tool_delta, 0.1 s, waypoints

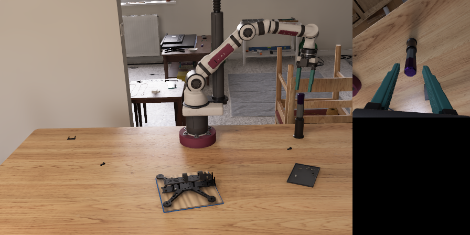R 528 601 1702, -11 98 -13, 77 0 -64, 46. Camera 830, -2 38 92, 100 6 0

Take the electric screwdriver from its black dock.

R500500534500501500500
